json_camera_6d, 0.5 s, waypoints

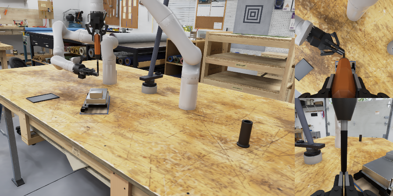R -326 -150 1488, 88 28 -38, -45 25 -86, 1. L -295 -355 1412, -5 95 31, 99 1 12, 32. Camera 1203, 5 -95 -31
{"right": {"position": [-0.326, -0.150, 1.488], "rotation": [0.147, -0.928, -0.343, -0.445, 0.247, -0.860], "gripper": 0.001}, "left": {"position": [-0.295, -0.355, 1.412], "rotation": [-0.111, -0.311, 0.944, 0.993, 0.012, 0.120], "gripper": 0.032}}

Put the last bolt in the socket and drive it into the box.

{"right": {"position": [-0.326, -0.150, 1.488], "rotation": [0.147, -0.928, -0.343, -0.446, 0.247, -0.860], "gripper": 0.022}, "left": {"position": [-0.295, -0.355, 1.413], "rotation": [-0.110, -0.312, 0.944, 0.993, 0.015, 0.120], "gripper": 0.000}}
